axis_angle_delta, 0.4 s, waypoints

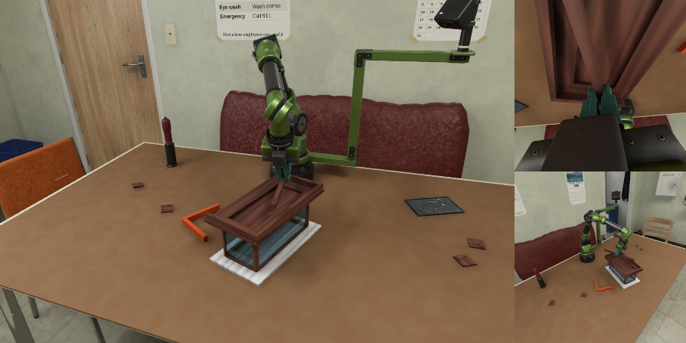R 351 75 182, -34 -4 -94, 12 -99 -1, 9. Camera 1206 332 625, -84 -33 -43, -35 94 -3

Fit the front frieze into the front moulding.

position: 2.4 -7.4 0.1; rotation: 0.00 0.00 -1.00 17.0; gripper: 0.0
